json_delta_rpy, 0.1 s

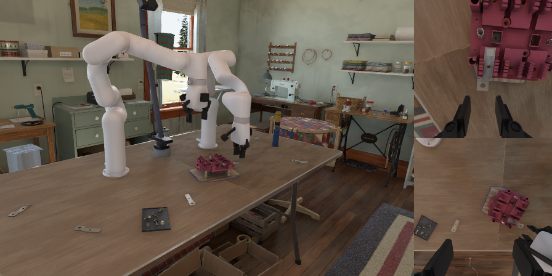R 379 -97 1058, 0 0 -100, 0 100 0, 89. L 482 102 881, 0 0 -100, -95 31 0, 40. Camera 1310 -1024 1345, -66 70 -28, 72 69 3

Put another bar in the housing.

{"left": {"position": {"x": 4.9, "y": 15.2, "z": 11.8}, "rotation": {"roll": 0.0, "pitch": -0.2, "yaw": 5.5}}}
